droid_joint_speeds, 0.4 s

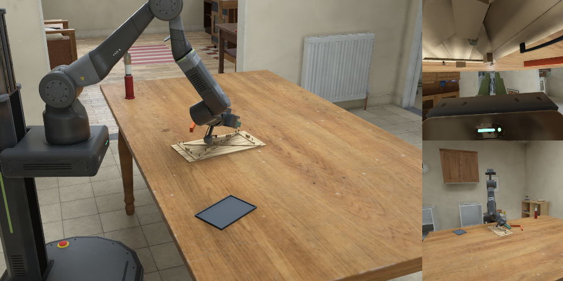R joints 0 60 86 107 47 35, 641 174 810, 57 69 -45, -78 62 -3, 10. Torso joints 432. Base. Camera 490 -1420 1420, 3 92 -39, 100 -3 0

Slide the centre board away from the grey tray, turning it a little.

[-0.09, -0.26, 0.04, -0.47, -0.30, -0.14, 0.78, 0.000, 0.000, 0.000, 0.000]
